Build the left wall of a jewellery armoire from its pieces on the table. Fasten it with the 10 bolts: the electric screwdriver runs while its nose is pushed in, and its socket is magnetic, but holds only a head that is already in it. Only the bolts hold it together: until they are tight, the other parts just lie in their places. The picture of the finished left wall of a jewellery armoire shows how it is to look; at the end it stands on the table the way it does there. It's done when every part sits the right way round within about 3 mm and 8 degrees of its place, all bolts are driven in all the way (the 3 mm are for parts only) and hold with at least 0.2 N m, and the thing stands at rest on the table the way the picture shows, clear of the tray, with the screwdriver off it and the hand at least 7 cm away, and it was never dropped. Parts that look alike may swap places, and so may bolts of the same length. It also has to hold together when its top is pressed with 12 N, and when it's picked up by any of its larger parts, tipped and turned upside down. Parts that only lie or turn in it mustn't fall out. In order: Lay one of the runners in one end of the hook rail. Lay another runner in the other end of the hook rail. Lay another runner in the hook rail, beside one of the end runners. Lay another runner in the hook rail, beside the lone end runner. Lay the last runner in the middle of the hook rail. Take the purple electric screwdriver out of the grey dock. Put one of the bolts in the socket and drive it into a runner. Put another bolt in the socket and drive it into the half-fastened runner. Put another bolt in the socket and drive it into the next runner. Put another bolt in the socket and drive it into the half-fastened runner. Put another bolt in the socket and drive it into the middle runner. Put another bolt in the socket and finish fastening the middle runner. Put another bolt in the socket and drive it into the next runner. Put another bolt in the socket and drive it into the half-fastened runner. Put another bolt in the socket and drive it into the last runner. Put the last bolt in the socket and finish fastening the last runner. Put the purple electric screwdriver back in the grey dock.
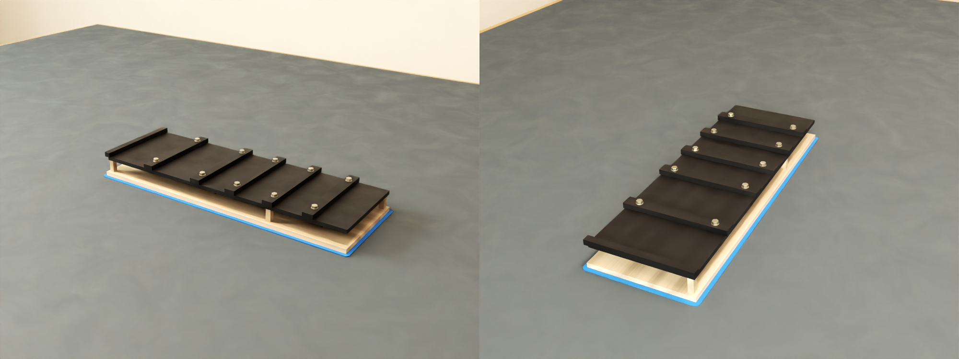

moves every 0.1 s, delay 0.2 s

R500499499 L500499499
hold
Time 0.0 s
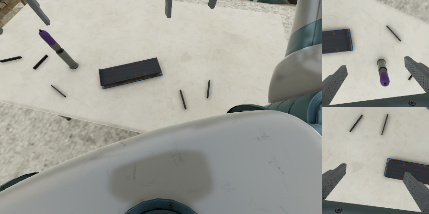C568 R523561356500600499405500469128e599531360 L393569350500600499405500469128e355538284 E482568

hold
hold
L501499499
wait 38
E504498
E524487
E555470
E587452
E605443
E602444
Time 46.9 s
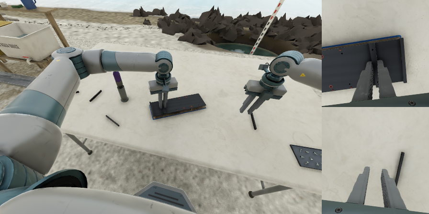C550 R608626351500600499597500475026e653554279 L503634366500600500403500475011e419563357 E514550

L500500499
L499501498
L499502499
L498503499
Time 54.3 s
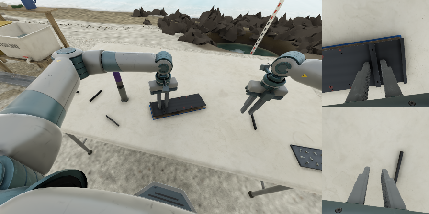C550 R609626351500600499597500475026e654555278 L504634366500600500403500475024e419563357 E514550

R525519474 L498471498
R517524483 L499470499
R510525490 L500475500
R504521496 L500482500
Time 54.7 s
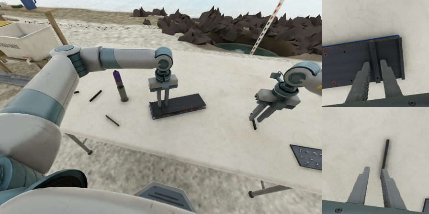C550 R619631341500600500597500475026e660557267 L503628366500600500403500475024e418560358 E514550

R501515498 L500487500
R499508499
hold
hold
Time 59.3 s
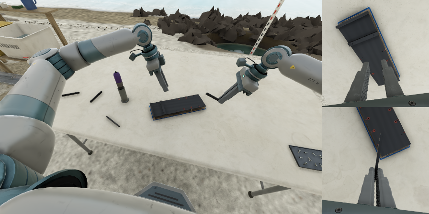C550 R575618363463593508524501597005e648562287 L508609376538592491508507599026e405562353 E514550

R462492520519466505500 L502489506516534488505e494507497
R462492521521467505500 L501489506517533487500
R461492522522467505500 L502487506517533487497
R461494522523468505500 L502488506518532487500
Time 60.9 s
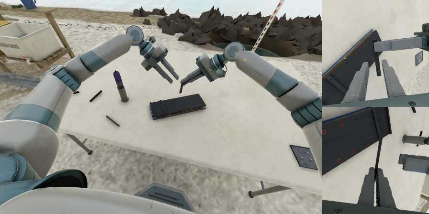C550 R530610389431571515431430518005e623577309 L520602383568571484570430486030e404577350 E514550

hold
L501500499
hold
hold
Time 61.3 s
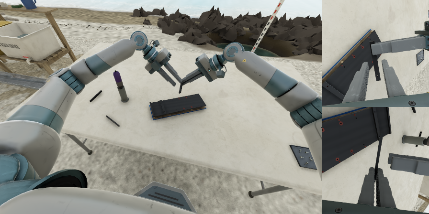C550 R529610390431571515431429516005e622578309 L523605382569571484569429484030e407580350 E514550

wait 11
L503502498
L506505497
L510509497
L511510497
L510509497
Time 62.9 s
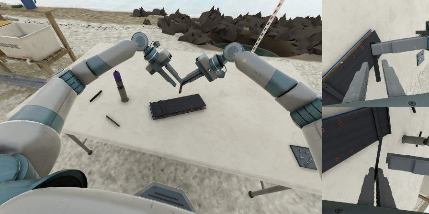C550 R529610390431571515431429517005e622578309 L525606382569571484569429484030e408580350 E514550

L508507497
L505504497
hold
hold
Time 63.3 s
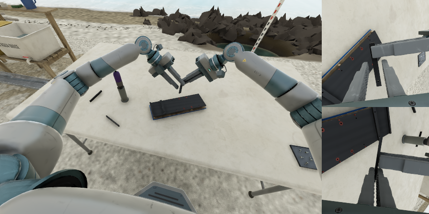C550 R529610390431571515431429517005e622578309 L528610381569571484569429484030e410582350 E514550

L500499499500500500470
hold
hold
hold
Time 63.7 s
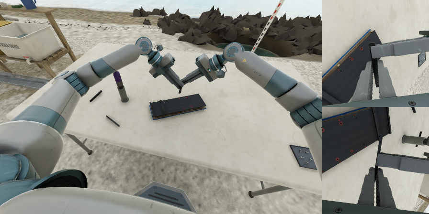C550 R529610390431571515431429517005e622578309 L528610381569571484569429484011e410583350 E514550

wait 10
R500499499501499500521
hold
hold
R500498499500500500500
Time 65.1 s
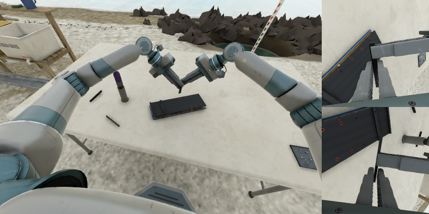C550 R529610390431571515431429516024e622578309 L528610381569571484569429484011e410583350 E514550

hold
R503495498
R508491496
R517483494
R526475492500501500500
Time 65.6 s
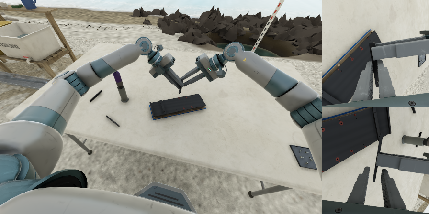C550 R529610390431571515431429516026e622578309 L528610381569571484569429484011e410583350 E514550

R537470489497503499500
R545470484494506498504
R552476481489510497500 L502500499500499503500
R557485478485514497500e529479477 L505502498499497506500
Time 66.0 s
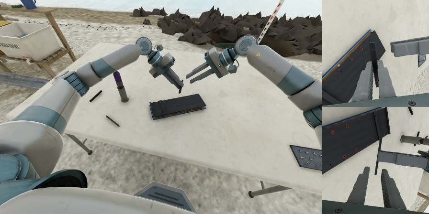C550 R539602387432571516431430519026e628574306 L528610381569571484569429484011e410583350 E514550

R559493477482517496500 L513507497498494513500
R559499476482519496500 L520512495497491520500
R556502475482520495500 L527515495498487527500
R555504475482521495500 L530517496499484532500e571463520
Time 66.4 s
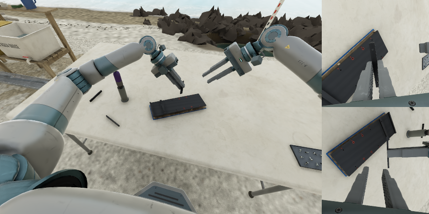C550 R559596380437577514434438542030e638566298 L531612381563576485576436489011e413580352 E514550

R552503476483520495500 L531517495500482533500
R547501479486518495500 L530516494502481533500
R540501481488515496500 L527518494503482531500
R533500485491513496500 L524520494504484528500
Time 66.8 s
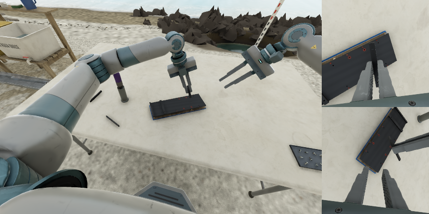C550 R578598372445583512445453569030e647562288 L541618380533594492594467506011e435570359 E514550

R525501489493510497500 L517523495504488521500
R516501492495507498500 L510525496504492513500
R508501495 L503523498503496506500
L500518499501498502500
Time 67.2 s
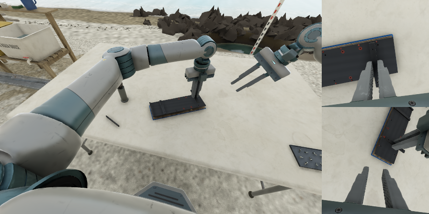C550 R589599367450586511454463581030e651560282 L549626378503600499597498523011e462563359 E514550

L499510500
L499504499
R500499499
hold
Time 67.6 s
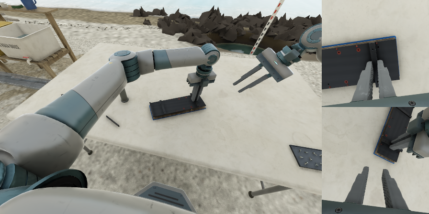C550 R591599367451586511456465583030e652559281 L549632378499600500597501526011e467565357 E514550

hold
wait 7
L500499500
L503501501
L505502501
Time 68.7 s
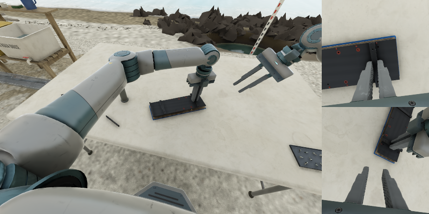C550 R591599367451586511456465583030e652559281 L549632378499600500597501526011e467566358 E514550

L506504501
L505504501
L502503501
L501502500
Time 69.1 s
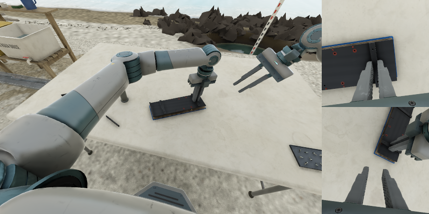C550 R591599367451586511456465583030e652559281 L551633378499600500597501526011e469566357 E514550

L499501500
L499501500
hold
hold
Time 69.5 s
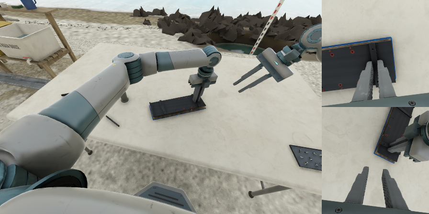C550 R591599367451586511456465583030e652559281 L552634379499600500597501526011e470567357 E514550

L499499499
L499499498
hold
L498500498
L498500499
L498501500
hold
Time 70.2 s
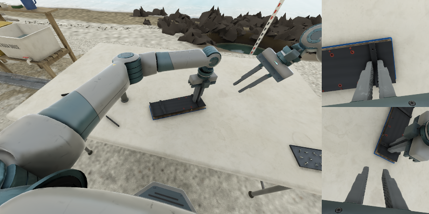C550 R591599367451586511456465583030e652559281 L552635379499600500597500526011e470567357 E514550

L499503499
L499504499
L499506498
hold
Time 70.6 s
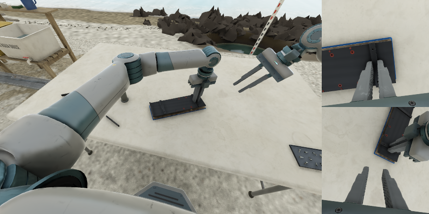C550 R591599367451586511456465583030e652559281 L552635379500600500597500526011e470567357 E514550

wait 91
L498504499
L498502499
L498500499500500500515
L498500499500500500513
hold
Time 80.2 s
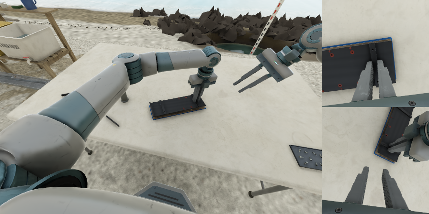C550 R591599367451586511456465583030e652559281 L552635379499600501597500526011e470567357 E514550

hold
L499496499e503495500
L500490499
L498479499
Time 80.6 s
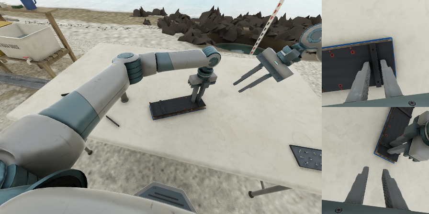C550 R591599367451586511456465583030e652559281 L552635379499600500597500526024e469567357 E514550

L494467497
L483463492500497500500
L469468484499494500500
L456479476499492500500
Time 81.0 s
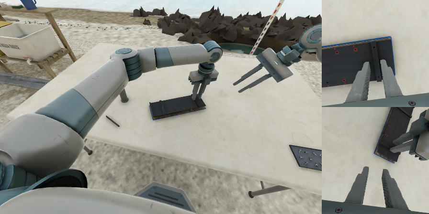C550 R591600367451586511456465583030e652559281 L551628378500600501597500526024e469563357 E514550

L448490471499491500500
L444496470500490500500e445503505
L444498469499490500500
L444497471499489501500
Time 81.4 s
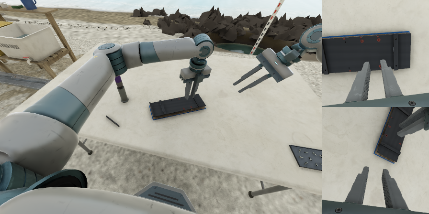C550 R591600367451586511456465583030e652559281 L537620371500600501594500535024e455560360 E514550

L443497472498489501500
L441498475499489501500
L439500478499489500500
L439501483499489500500
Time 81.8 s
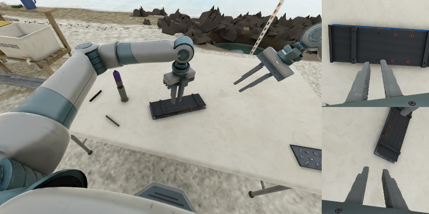C550 R591599367451586511456465583030e652559281 L518619361500600501588500547024e436560360 E514550

L439502487499489500500
L438503491499489501504e441500482
L438505495499489501500
L438507500499490501497
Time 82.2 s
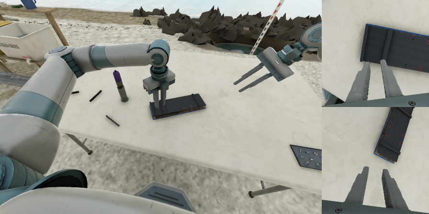C550 R591599367451586511456465583030e652559281 L497619355500600501581499558024e415561356 E514550

L438510503499490501500
L439509505499490500500
L440508506499489500508
L444506506500490500500
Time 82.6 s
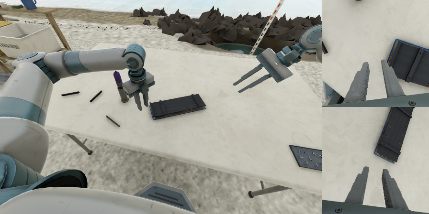C550 R591600367451586511456465583030e652560281 L476623356500600500574500568028e394563348 E514550

L447505507500491501500
L454505506500492501500
L463504506500494501500
L473502505501495500500
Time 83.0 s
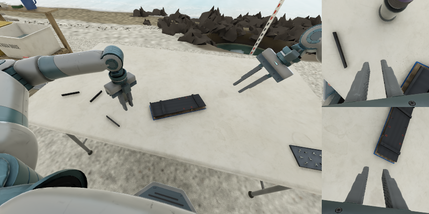C550 R591600367451586511456465583030e653560281 L459625358500600500566500575026e377563336 E514550

L482501505501497500500
L489500503
hold
hold
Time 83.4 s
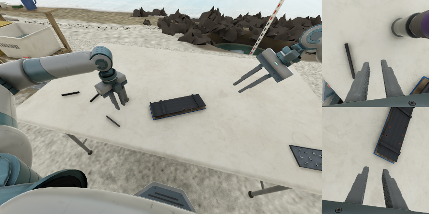C550 R591600367451587511456465583030e652560281 L447626360500600500561500580026e369562329 E514550

hold
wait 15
L499500494
L498502487500499500500
L494505474
